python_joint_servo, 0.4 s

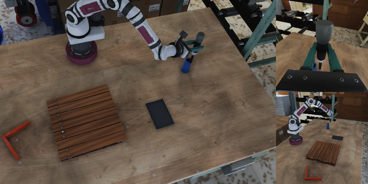R joints -38 42 88 72 70 34, 304 508 259, -23 93 -30, 97 23 -1, 30. Camera 1003 -117 1210, -47 24 -85, 32 94 8
arm.servo_j([-0.670, 0.740, 1.534, 1.257, 1.228, 0.595])
arm.gripper.move(0.030)

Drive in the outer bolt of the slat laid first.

arm.servo_j([-0.511, 0.732, 1.532, 1.258, 1.220, 0.611])
arm.gripper.move(0.000)
